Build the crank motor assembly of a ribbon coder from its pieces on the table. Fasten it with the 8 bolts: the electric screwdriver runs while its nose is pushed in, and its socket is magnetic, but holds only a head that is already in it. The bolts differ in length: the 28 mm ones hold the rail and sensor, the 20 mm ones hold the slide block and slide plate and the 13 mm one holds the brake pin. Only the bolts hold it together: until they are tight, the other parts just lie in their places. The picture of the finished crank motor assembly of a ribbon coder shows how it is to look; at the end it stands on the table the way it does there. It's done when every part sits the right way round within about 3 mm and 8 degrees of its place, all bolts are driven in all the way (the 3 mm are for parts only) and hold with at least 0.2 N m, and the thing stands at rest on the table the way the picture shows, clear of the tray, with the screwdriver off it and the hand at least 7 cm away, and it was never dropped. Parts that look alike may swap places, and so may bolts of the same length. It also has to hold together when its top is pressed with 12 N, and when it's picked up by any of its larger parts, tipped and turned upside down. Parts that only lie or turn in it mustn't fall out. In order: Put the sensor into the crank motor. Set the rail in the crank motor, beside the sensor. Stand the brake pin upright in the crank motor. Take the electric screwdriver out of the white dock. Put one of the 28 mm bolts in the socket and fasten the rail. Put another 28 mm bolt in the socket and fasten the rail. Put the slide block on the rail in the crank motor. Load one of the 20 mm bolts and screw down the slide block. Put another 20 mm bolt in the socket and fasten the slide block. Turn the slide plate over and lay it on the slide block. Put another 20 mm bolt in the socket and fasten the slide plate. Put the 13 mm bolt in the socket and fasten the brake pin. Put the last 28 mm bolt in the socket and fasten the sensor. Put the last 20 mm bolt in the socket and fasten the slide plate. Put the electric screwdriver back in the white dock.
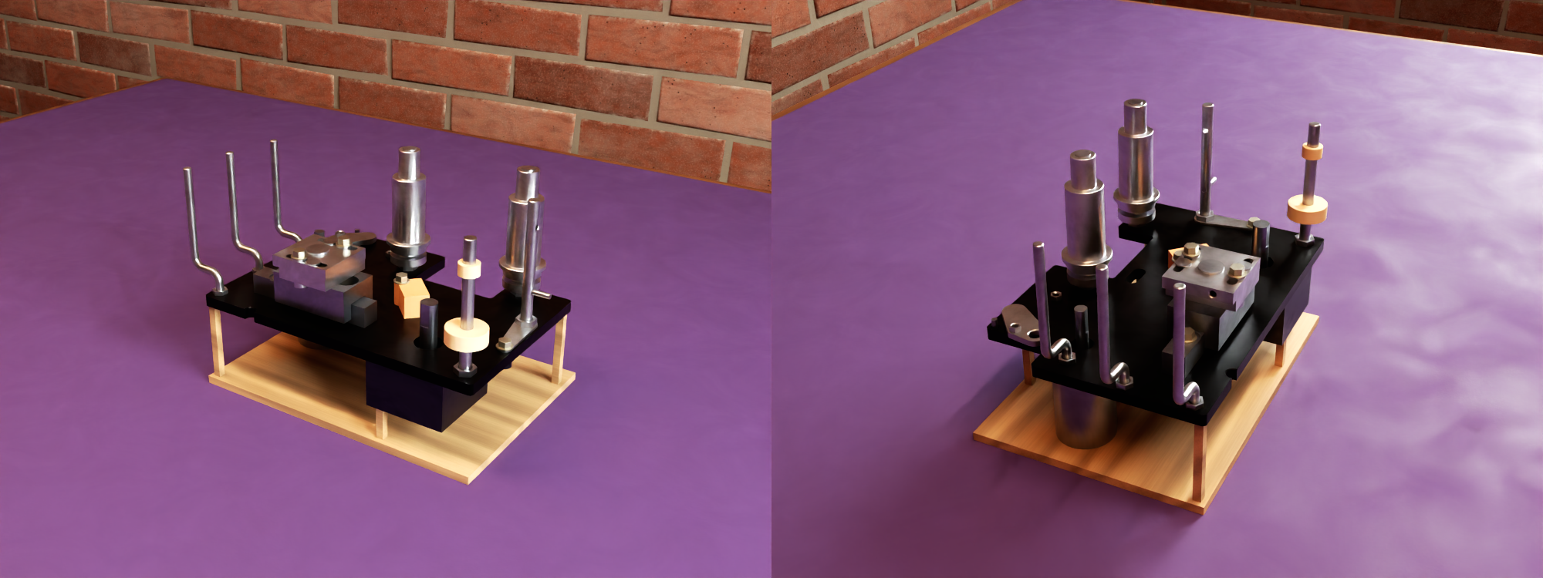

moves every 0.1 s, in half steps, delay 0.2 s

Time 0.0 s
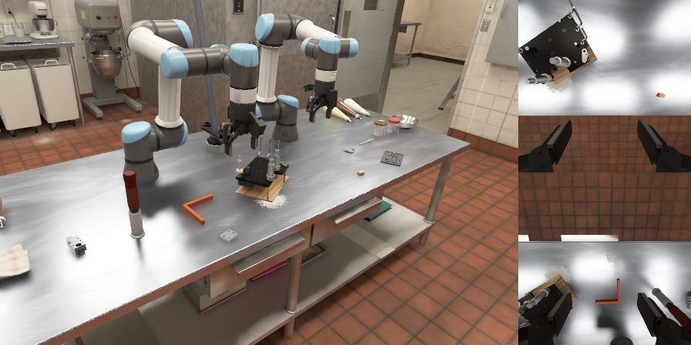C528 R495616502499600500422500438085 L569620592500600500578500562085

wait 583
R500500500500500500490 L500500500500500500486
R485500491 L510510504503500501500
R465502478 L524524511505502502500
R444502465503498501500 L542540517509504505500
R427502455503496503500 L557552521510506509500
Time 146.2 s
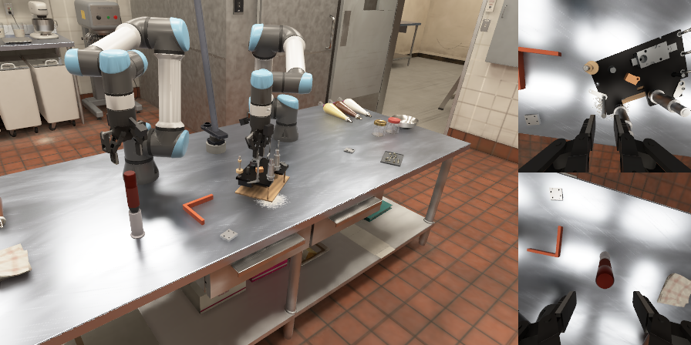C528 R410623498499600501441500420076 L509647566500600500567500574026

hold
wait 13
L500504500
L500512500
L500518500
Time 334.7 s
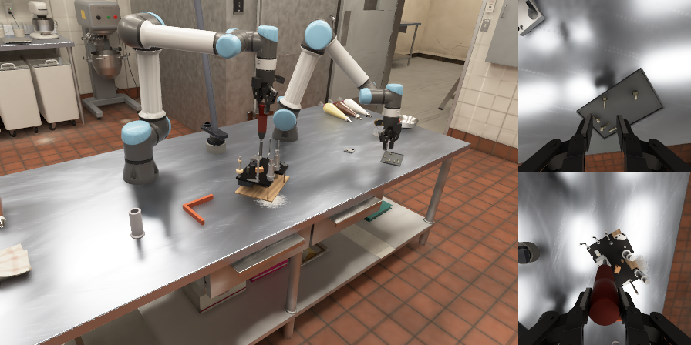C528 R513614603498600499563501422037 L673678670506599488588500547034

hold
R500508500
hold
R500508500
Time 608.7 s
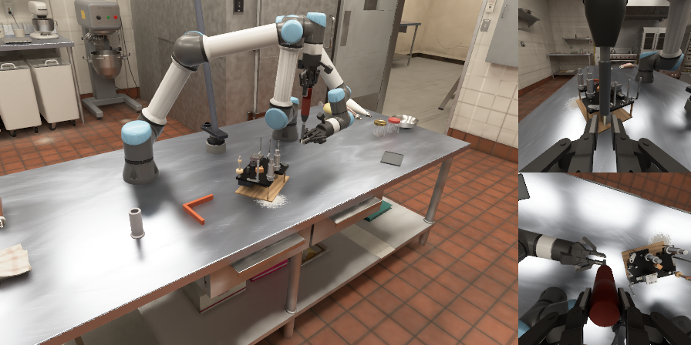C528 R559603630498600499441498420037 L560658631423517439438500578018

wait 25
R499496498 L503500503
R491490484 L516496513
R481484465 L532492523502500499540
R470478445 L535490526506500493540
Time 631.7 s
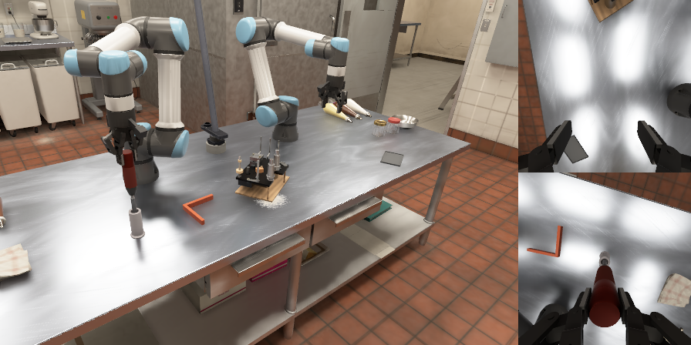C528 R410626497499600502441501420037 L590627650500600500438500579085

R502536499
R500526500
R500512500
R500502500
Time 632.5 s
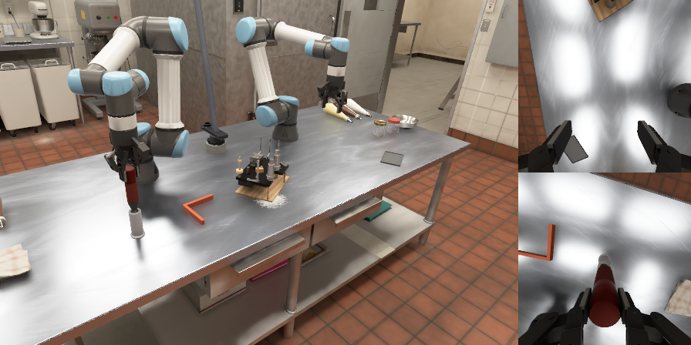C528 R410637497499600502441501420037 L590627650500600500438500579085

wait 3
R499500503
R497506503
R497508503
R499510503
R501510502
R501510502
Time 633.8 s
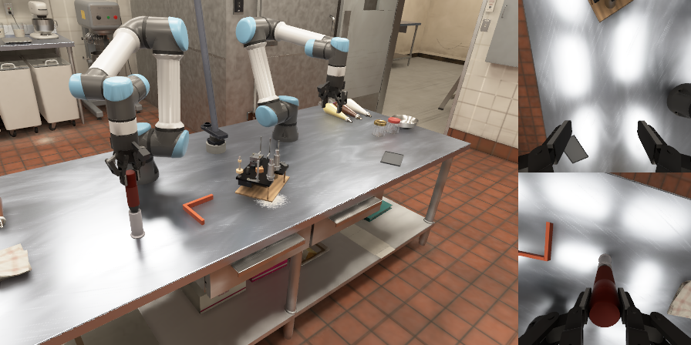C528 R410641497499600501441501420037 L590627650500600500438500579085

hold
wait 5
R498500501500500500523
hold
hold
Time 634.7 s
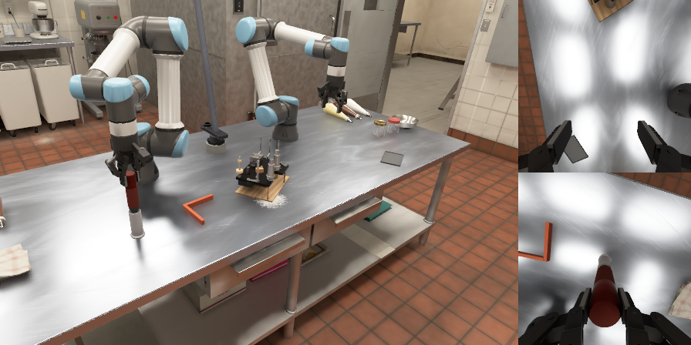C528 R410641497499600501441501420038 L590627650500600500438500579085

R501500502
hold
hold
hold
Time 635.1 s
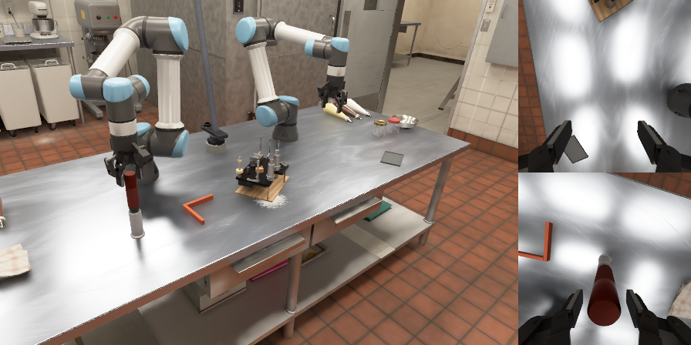C528 R410641498499600501441501420060 L590627650500600500438500579085

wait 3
R500494500500500500525
R500476500
R500452500
R500434500
R498424501
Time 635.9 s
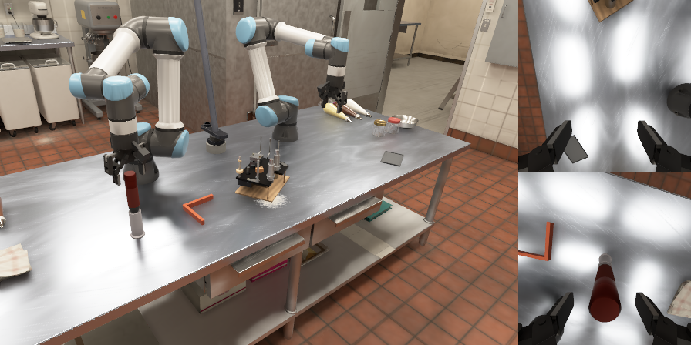C528 R410638498499600501441501420085 L590627650500600500438500579085

R498426501
R499438498
R501456497
R500470500
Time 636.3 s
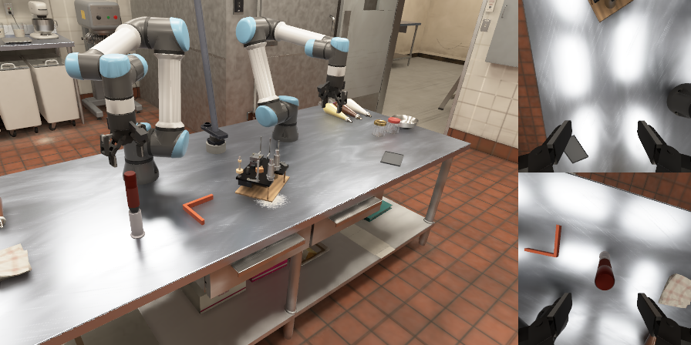C528 R410622498499600501441500420085 L590627650500600500438500579085

R500486500
hold
hold
hold
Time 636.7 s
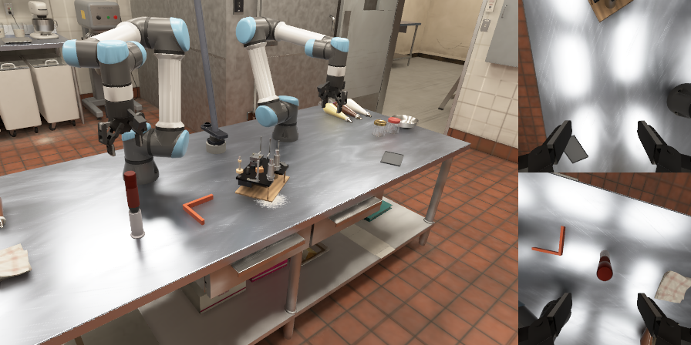C528 R410616498499600501441500420085 L590627650500600500438500579085

hold
hold
hold
hold
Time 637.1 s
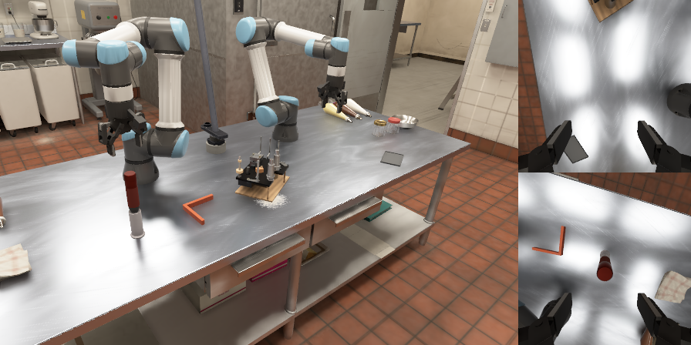C528 R410617498499600501441501420085 L590627650500600500438500579085

hold
hold
hold
hold
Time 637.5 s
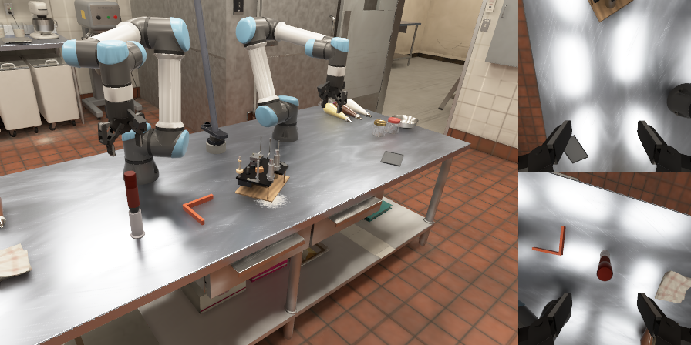C528 R410617498499600501441501420085 L590627650500600500438500579085

done
